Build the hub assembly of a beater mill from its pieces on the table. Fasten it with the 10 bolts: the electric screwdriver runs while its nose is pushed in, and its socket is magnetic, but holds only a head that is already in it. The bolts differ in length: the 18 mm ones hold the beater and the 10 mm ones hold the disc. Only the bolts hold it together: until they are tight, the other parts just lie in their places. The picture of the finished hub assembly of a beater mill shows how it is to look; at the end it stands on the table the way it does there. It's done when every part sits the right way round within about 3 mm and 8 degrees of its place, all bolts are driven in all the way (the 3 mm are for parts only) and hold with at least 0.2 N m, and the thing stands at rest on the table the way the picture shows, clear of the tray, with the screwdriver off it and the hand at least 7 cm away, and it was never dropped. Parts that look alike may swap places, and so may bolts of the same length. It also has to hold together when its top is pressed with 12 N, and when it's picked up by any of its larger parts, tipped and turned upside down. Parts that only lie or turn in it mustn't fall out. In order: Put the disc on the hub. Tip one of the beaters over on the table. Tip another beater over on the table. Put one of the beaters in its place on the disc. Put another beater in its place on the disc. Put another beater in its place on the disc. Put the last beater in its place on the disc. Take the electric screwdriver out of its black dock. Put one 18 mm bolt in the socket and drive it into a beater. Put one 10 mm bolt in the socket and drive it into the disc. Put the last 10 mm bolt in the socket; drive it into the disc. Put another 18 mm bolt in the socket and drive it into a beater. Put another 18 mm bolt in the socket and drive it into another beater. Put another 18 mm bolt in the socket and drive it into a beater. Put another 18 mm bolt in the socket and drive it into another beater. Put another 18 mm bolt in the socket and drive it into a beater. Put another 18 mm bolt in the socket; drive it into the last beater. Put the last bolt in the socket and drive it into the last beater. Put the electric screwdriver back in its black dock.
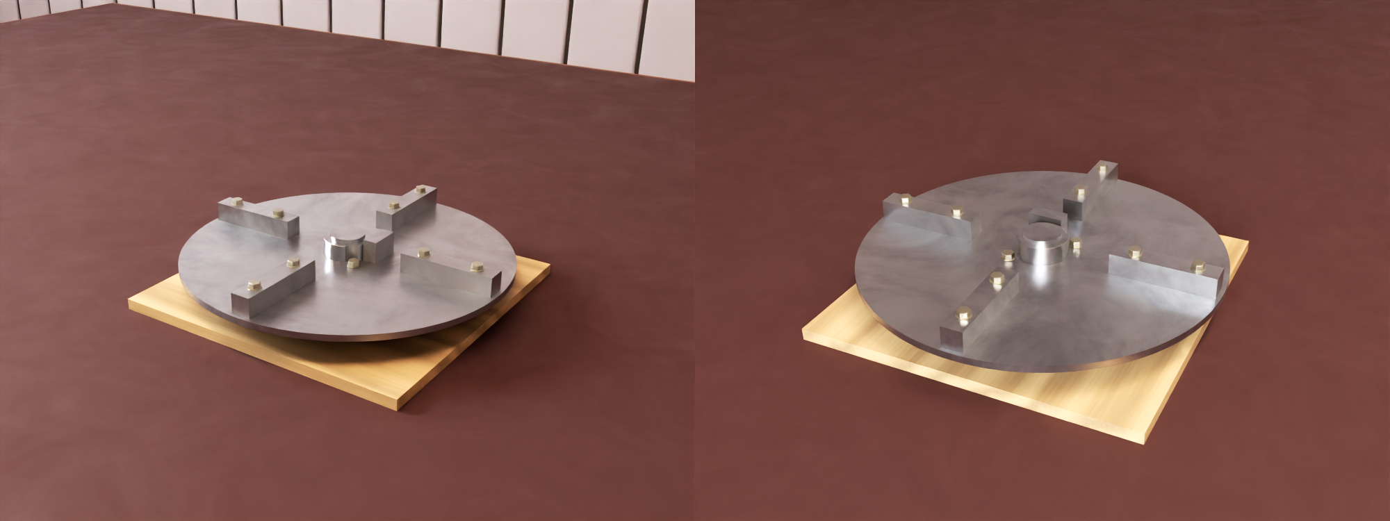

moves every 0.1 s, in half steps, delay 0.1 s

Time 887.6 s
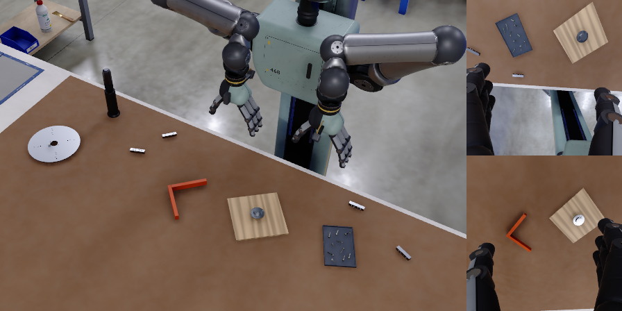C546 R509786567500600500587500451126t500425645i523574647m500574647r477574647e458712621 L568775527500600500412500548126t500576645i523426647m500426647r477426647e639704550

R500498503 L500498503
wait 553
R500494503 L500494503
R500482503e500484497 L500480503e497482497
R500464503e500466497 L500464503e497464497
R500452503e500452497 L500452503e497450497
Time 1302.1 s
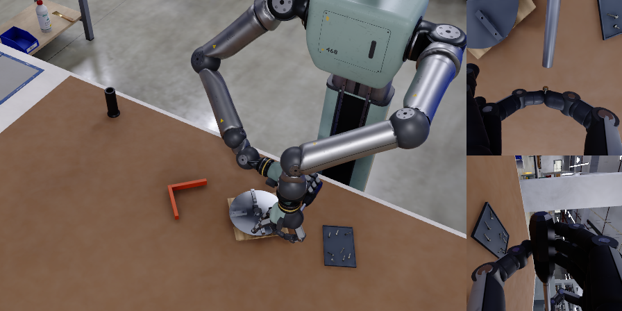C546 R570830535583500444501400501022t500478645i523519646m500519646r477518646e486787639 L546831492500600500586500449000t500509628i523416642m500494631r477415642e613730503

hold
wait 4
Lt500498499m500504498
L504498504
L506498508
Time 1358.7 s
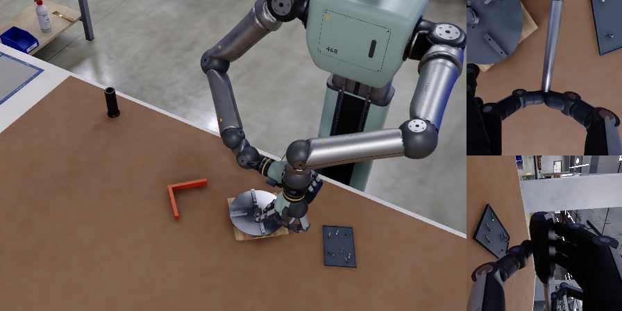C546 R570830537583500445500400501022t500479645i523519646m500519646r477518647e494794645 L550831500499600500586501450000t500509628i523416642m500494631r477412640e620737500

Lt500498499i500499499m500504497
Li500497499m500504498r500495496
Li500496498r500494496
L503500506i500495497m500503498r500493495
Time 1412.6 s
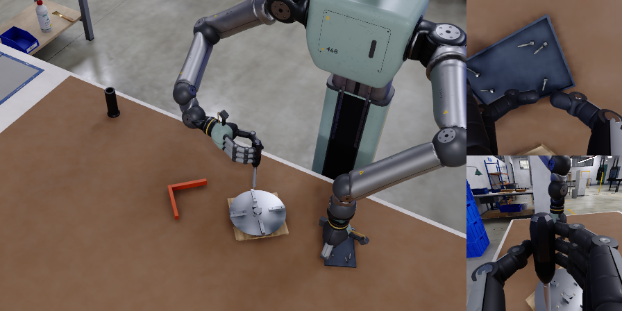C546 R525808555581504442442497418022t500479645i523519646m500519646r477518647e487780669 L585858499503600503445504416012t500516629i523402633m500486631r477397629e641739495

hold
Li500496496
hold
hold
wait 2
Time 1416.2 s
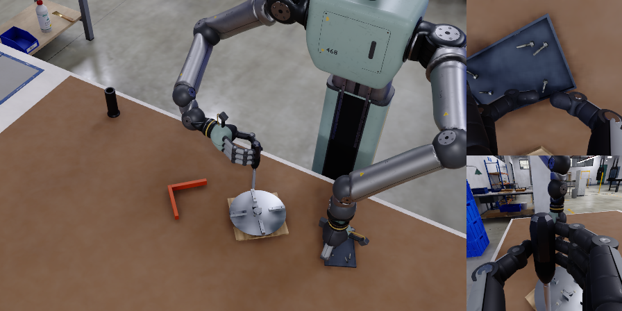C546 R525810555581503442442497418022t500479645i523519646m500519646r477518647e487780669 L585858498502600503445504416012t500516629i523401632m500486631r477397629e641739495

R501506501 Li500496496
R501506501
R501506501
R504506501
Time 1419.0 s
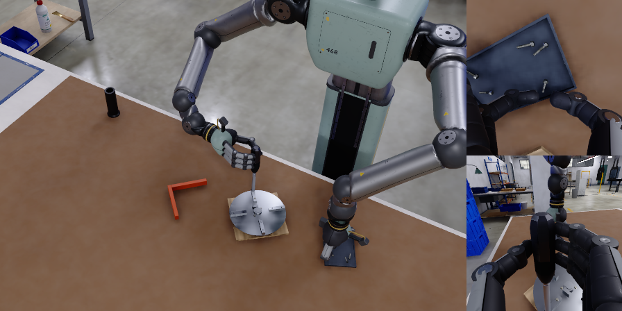C546 R525814555581503442442497418022t500479645i523520646m500519646r477518647e489783667 L585858498502600503445504416012t500516629i523402633m500486631r477397629e641739495

Li500496496
R502506504
hold
R503506503
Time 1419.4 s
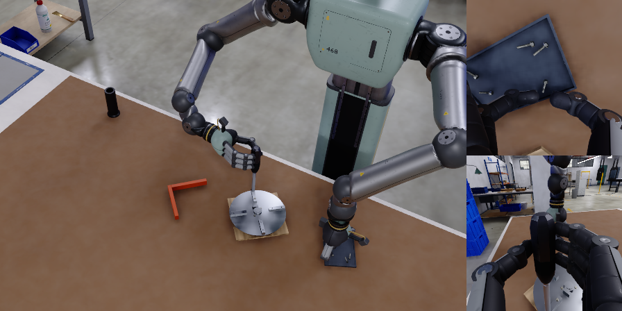C546 R525815555581503442442497418022t500479645i523520646m500519646r477519647e490784666 L585858498502600503445504416012t500516629i523401633m500486631r477397629e641739495

hold
Li500496496
hold
R501506501
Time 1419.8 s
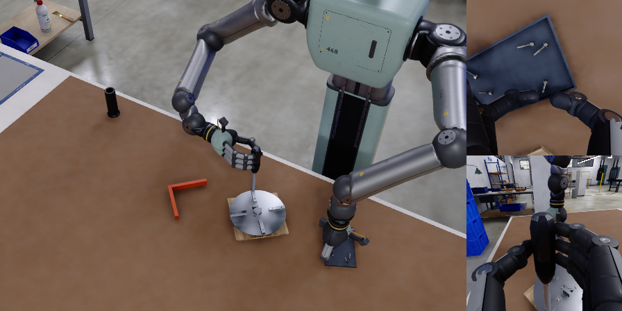C546 R525815555581503442442497418022t500479645i523520646m500519646r477519647e490784666 L585858499502600503445504416012t500516629i523402633m500486631r477397629e641739495

hold
Li500496496
Lt500497500m500503500
L501504501t500499499m500502499
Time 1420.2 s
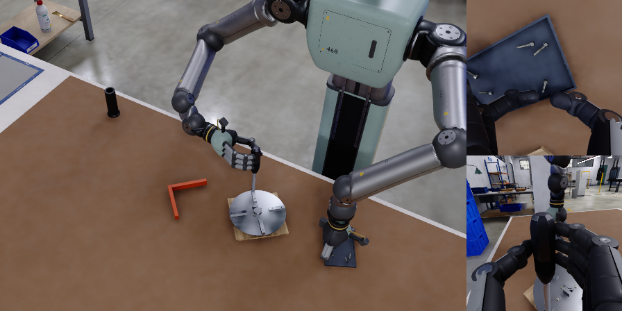C546 R525815555582503442442497418022t500479645i523520646m500519646r477519647e490784666 L585858498502600503445504416012t500516629i523402633m500486631r477397629e641739495

R503506503 L501508501500498500500t500499499i500497498m500502499r500502502
L503514500t500499499i500498499m500502499r500503502
L503516500500498500500t500499500i500499499r500503503
L501514501500498500500r500502502
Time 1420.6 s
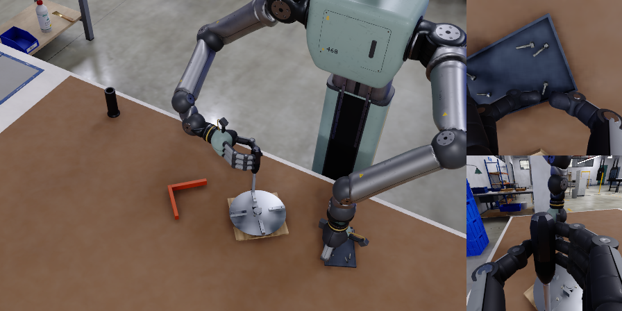C546 R525815555581503442442497418022t500479645i523520646m500519646r477519647e490784666 L585860498503600503446504416008t500514628i523401632m500488630r477399631e640740495

R503506503 L501510501i500501500r500504503
L503508500t500499500r500502502
L504506501m500501500r500501501
hold
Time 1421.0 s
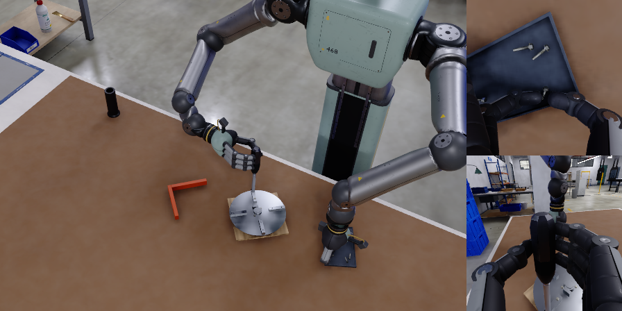C546 R525815555581503442442497418022t500479645i523520646m500519646r477519647e490784666 L585863498503600503447504415006t500513628i523405636m500490630r477404635e640742496

R501506501 Lt500499500
L501500501
Rm500486495 Lt500499501i500494496m500499501r500496496
R500506503t500524490i500481493m500483494r500482493 Li500494495e520528502
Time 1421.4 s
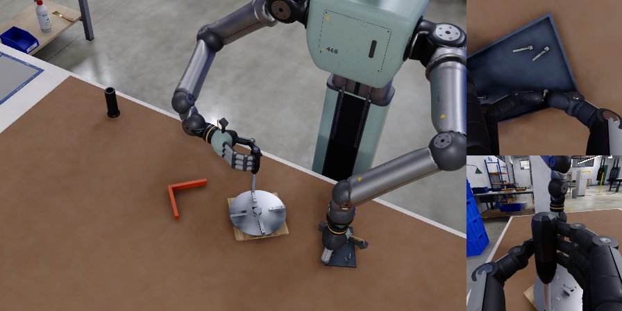C546 R525815555582503443443497418023t500481644i523522648m500522647r477521648e490784666 L585863499503600503447504415005t500513628i523405636m500490630r477402633e640742496

Li500493494
Rt500525489r500483494 Li500494495r500497498
Rt500526488i500483494m500485495r500484494 Lt500498500i500497497m500502500r500495496
Ri500484494 Lt500495500m500505500
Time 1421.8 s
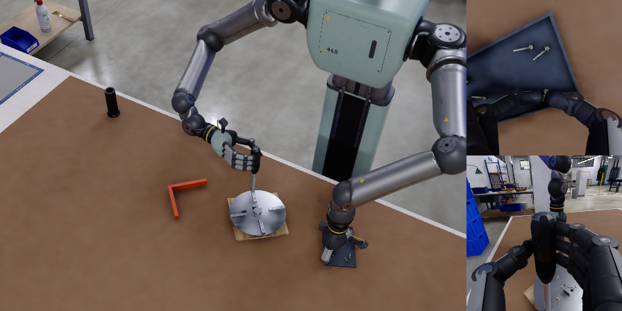C546 R525815555582503442442497418022t500479645i523520647m500520646r477519647e490784666 L585863499502600503447504416005t500512629i523398629m500490631r477401633e642746496

R501508501
Lt500495500m500505500
R503506503 Lt500500499m500502499r500499499
Lt500498498i500499499m500504497r500501501
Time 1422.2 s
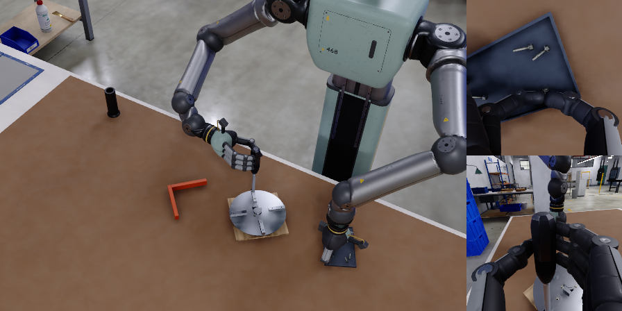C546 R525816555582503442442497418022t500479644i523520647m500520646r477519647e490784666 L585863499502600503447504415000t500508629i523401633m500493631r477398630e642746496

Li500502501m500505497r500504504
Li500503503r500506505
Li500503502r500506505
Li500502501r500505504
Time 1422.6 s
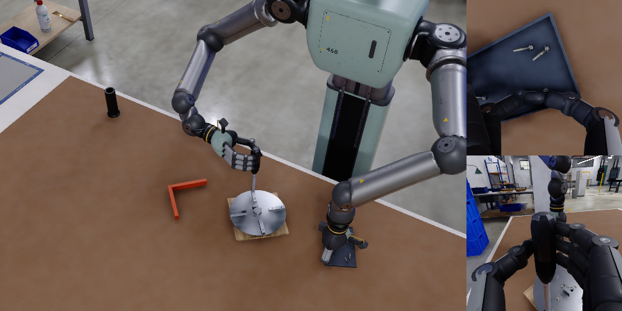C546 R525816555582503442442497418022t500479644i523520647m500520646r477519647e490784666 L585863499503600503447504415000t500509628i523405635m500494630r477403634e642746496

Li500502502r500504503
Li500506504e516526504
Li500507504
Li500505503
